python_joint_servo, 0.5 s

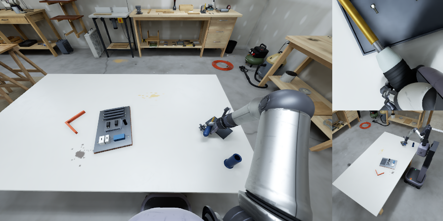R joints 118 24 -9 88 -130 43 -120, 520 -221 806, 49 81 -33, -33 -18 -93, 0, tips 14 55 98, 18 60 105, 4 32 102, -10 44 100. Torso joints 737. Base. Head 0 50. Camera 129 -2 1406, 65 0 -76, 0 -100 0
arm.servo_j([2.062, 0.424, -0.162, 1.536, -2.271, 0.756, -2.086])
arm.gripper.move(0.000)
arm.move_thumb(0.014, 0.055, 0.098)
arm.move_index(0.018, 0.060, 0.105)
arm.move_middle(0.004, 0.032, 0.102)
arm.move_ring(-0.010, 0.044, 0.100)
torso.move(0.737)
base.move(0.000, 0.000, 0.000)
head.move(-0.001, 0.866)

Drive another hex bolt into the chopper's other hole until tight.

arm.servo_j([2.058, 0.440, -0.157, 1.526, -2.264, 0.760, -2.096])
arm.move_thumb(0.015, 0.065, 0.092)
arm.move_index(0.017, 0.054, 0.103)
arm.move_middle(0.004, 0.029, 0.100)
arm.move_ring(-0.010, 0.043, 0.100)
